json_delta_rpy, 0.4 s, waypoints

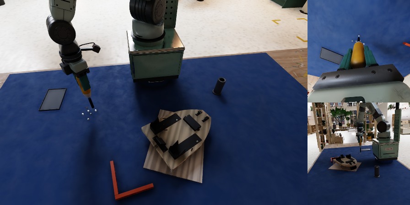R 214 -323 180, 1 0 -100, 81 59 0, 35. Camera 740 -129 633, -65 12 -75, 16 99 2

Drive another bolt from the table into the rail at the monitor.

{"arm": {"position": {"x": 1.4, "y": 8.4, "z": -14.7}, "rotation": {"roll": -0.7, "pitch": 0.7, "yaw": 0.0}, "grip": 0.00}}
